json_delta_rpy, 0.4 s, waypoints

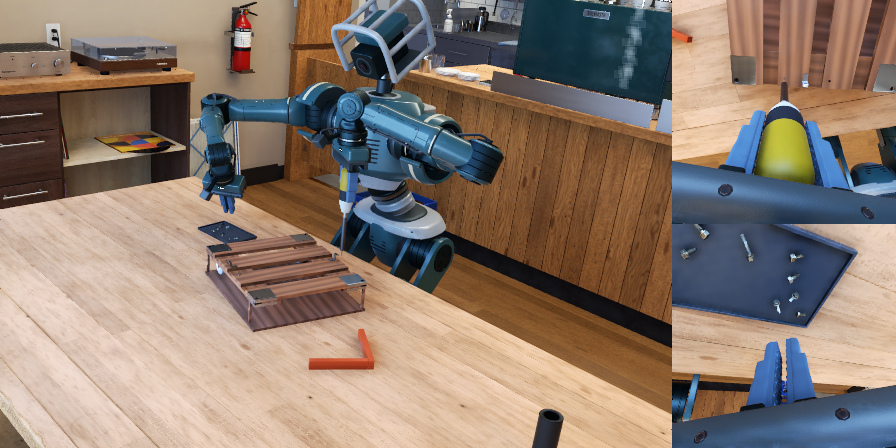R 341 -261 62, -38 -27 -89, 57 -82 0, 7. L 359 227 258, -1 1 -100, -41 -91 -1, 35. Base. Camera 1506 1363 803, -65 -66 -36, -73 68 8

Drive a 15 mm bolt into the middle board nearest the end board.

{"right": {"position": {"x": -0.6, "y": -0.4, "z": -8.5}, "rotation": {"roll": -0.4, "pitch": -0.1, "yaw": -0.1}, "grip": 0.08}, "left": {"position": {"x": 0.3, "y": -0.4, "z": 0.3}, "grip": 0.00}}
